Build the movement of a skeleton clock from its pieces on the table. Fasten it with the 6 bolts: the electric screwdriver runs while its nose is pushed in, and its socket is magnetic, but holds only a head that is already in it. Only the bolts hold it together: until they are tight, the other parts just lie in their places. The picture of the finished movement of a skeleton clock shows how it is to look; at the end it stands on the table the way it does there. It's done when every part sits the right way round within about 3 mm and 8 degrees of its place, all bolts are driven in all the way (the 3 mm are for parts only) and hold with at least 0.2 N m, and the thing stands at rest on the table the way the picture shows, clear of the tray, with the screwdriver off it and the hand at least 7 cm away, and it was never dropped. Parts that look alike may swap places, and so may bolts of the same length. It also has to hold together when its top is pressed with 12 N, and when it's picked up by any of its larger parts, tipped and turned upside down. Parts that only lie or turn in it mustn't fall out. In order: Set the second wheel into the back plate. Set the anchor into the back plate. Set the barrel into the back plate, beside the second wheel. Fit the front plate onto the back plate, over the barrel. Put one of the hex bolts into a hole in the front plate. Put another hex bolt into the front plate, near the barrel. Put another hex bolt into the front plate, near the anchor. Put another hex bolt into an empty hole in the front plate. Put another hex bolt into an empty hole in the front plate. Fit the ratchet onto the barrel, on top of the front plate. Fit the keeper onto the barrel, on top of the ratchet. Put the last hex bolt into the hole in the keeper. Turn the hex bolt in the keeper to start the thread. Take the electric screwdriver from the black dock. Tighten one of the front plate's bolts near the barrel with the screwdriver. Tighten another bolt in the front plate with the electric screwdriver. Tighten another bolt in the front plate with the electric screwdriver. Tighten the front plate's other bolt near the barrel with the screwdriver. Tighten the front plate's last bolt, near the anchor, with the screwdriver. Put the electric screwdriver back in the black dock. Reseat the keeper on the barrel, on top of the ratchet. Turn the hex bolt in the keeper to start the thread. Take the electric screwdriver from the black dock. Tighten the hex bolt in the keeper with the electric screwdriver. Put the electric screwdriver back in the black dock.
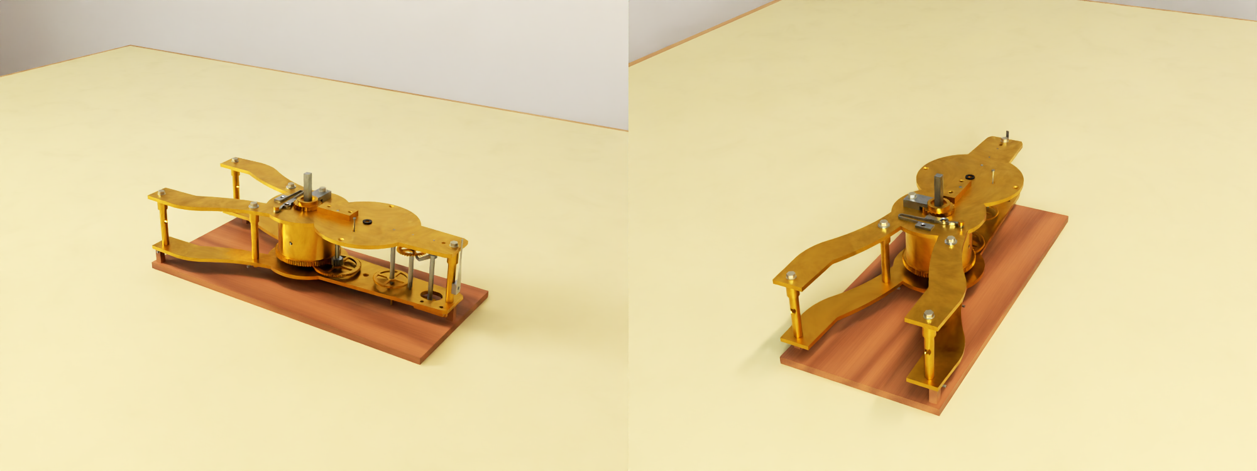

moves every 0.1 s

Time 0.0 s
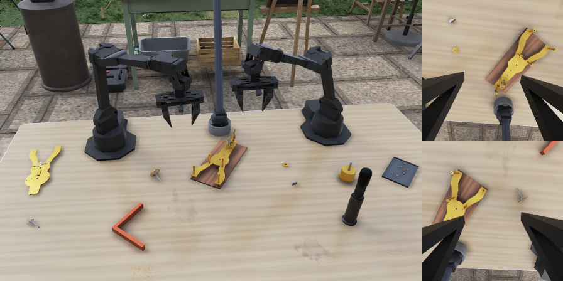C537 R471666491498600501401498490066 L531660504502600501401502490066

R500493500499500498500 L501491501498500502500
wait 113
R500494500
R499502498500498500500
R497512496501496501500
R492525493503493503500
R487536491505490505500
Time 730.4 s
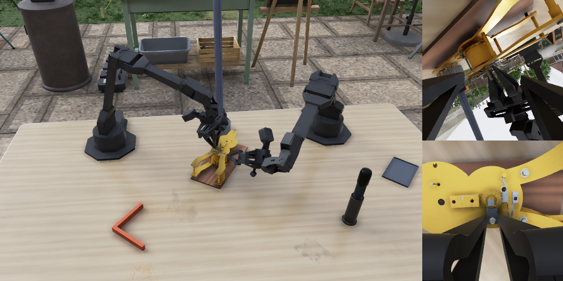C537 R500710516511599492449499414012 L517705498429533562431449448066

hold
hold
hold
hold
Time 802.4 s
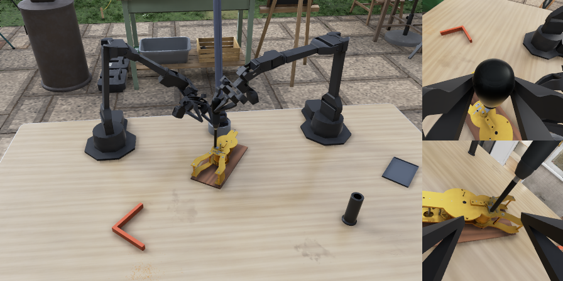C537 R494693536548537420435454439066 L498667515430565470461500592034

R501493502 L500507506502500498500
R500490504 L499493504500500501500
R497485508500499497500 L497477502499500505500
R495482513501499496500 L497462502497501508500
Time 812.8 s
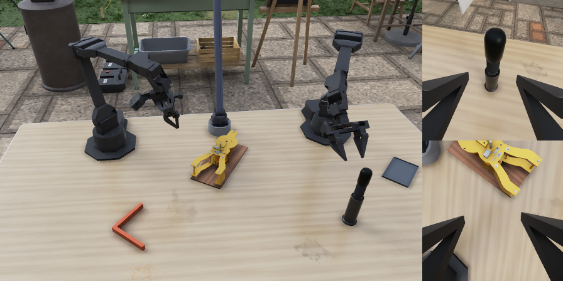C537 R464674505524597504514500401066 L607676458519565426403501477056

hold
hold
hold
hold
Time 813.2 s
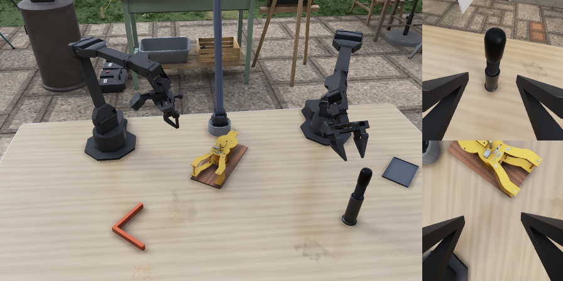C537 R464674505524597504514500401066 L607676458519565426403501477056

hold
hold
hold
hold
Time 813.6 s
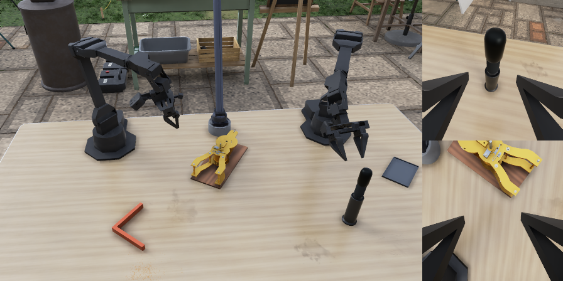C537 R464674505524597504514500401066 L607676458519565426403501477056

done
